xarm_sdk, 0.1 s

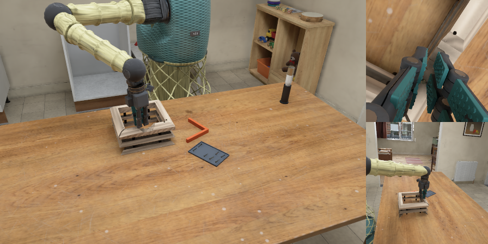R 676 -515 129, -1 6 -100, 99 12 0, 12. Base. Camera 1705 -862 816, -74 39 -54, 46 89 1
arm.set_servo_cartesian([676.4, -514.9, 128.9, -179.7, -3.3, 96.8])
arm.set_gripper_position(91)
base.move(0.0, 0.0, 0.0)

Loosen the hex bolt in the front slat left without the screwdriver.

arm.set_servo_cartesian([682.8, -514.7, 129.4, -179.7, -3.4, 78.3])
base.move(0.0, 0.1, 0.0)
